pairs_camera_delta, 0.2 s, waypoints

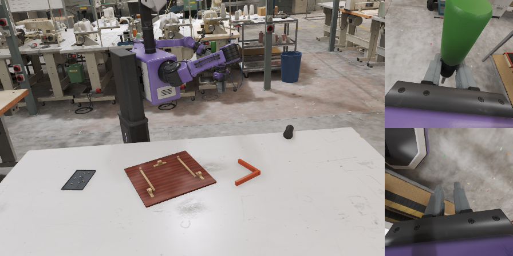R 185 -235 2063, 7 90 43, 74 -34 58, 22. L 152 -516 2349, 89 45 6, -17 44 -88, 31. Base. Camera 1562, -7 -90 -43

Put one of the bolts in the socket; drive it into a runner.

R: position x=+1 y=+0 z=+1 rotation rx=-0.1 ry=+0.0 rz=+0.1 | L: position x=+2 y=+0 z=+0 grip=-31 | base forward=-3 left=+0 turn_left=-0.1
